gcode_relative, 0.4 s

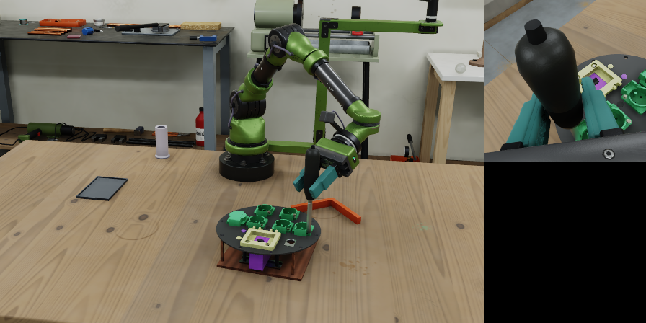R 516 204 943, 66 -56 -50, -64 -77 0, 36. Camera 1726 242 1466, -92 -14 -36, -15 99 1

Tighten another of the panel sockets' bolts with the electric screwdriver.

G91 G1 X9.4 Y12.5 Z3.0 A-6.4 B4.3 C-0.2 S0.1
